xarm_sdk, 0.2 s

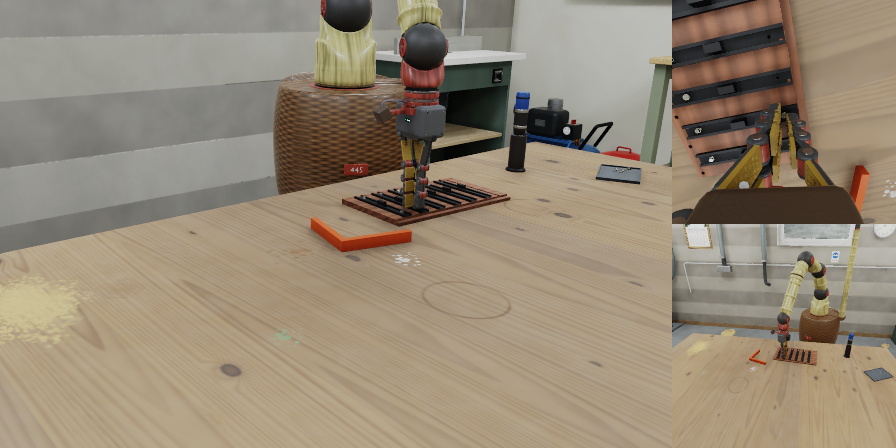R 605 33 36, 0 1 -100, 95 30 0, 6. Base. Camera 1772 -334 389, -93 17 -32, 17 98 2
arm.set_servo_cartesian([605.1, 32.8, 36.0, 179.7, -0.3, 107.5])
arm.set_gripper_position(40)
base.move(0.0, 0.0, 0.0)

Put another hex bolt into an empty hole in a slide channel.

arm.set_servo_cartesian([605.4, 33.6, 35.5, 179.8, -0.4, 107.6])
arm.set_gripper_position(43)
